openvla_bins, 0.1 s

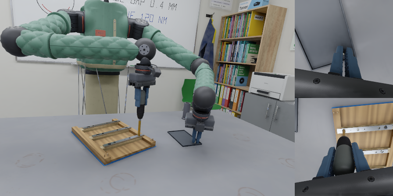R -25 20 733, -7 97 23, -65 13 -75, 31. L 211 182 791, -3 89 46, 98 11 -15, 6. Camera 362, 7 -97 -23

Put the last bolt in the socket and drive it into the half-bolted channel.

128 128 128 128 128 128 0 128 128 128 128 128 128 15
